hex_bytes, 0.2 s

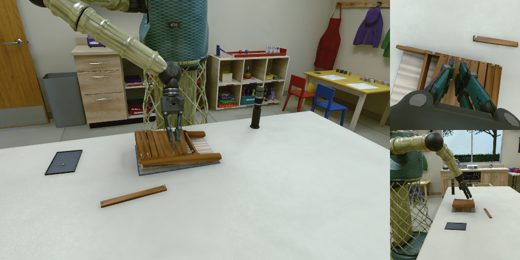R -69 409 761, 8 90 -43, -98 -2 -22, 12. Base. Camera 517, 1 45 89, 100 -2 0

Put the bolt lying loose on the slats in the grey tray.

7D880A80F808914849E55800800800
